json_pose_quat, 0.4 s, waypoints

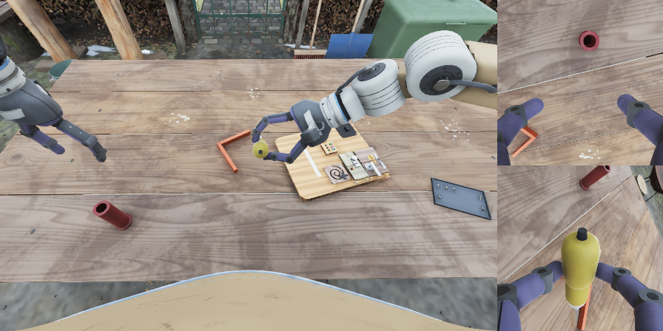R 381 -32 226, 0 76 -64, 57 53 63, 27, tips 0 -23 145, 0 21 146. L 332 329 272, -1 0 -100, 20 98 0, 75, tips 0 46 146, 0 -45 146. Base. Head 0 57. Camera 92 0 597, 54 0 -84, 0 -100 0
{"right": {"position": [0.381, -0.032, 0.226], "rotation": [0.125, -0.269, -0.866, -0.403], "gripper": 0.027, "thumb": [0.000, -0.023, 0.145], "index": [0.000, 0.021, 0.146]}, "left": {"position": [0.332, 0.329, 0.272], "rotation": [0.004, -0.101, -0.995, 0.002], "gripper": 0.075, "thumb": [0.000, 0.046, 0.146], "index": [0.000, -0.045, 0.146]}, "base": [0.000, 0.000, 0.000], "head": [-0.001, 0.994]}

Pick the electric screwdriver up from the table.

{"right": {"position": [0.383, 0.021, 0.228], "rotation": [0.234, -0.414, -0.731, -0.489], "gripper": 0.013, "thumb": [0.000, 0.008, 0.130], "index": [0.000, -0.022, 0.120]}, "left": {"gripper": 0.074, "index": [0.000, -0.046, 0.146]}}
